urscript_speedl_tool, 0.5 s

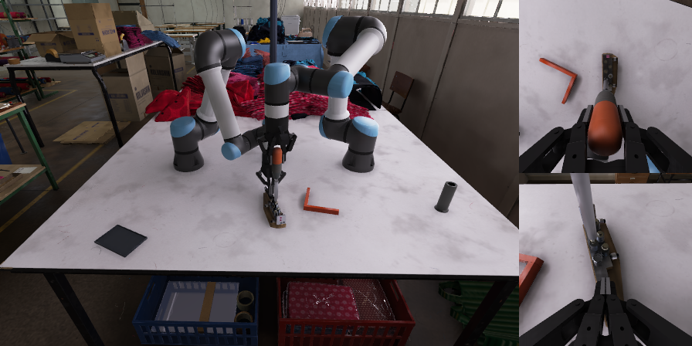R 36 635 919, -3 73 -69, -100 0 4, 0. L 52 446 838, 1 100 -2, -97 1 -22, 35. Camera 686, -1 52 85, 100 1 0

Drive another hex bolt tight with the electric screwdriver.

speedl(in_tool([0.000, 0.000, 0.000, 0.00, 0.00, 0.00]), a=5) # right
rq_move(255) # right
speedl(in_tool([0.001, -0.001, 0.005, 0.00, 0.00, -0.01]), a=5) # left
rq_move(178) # left
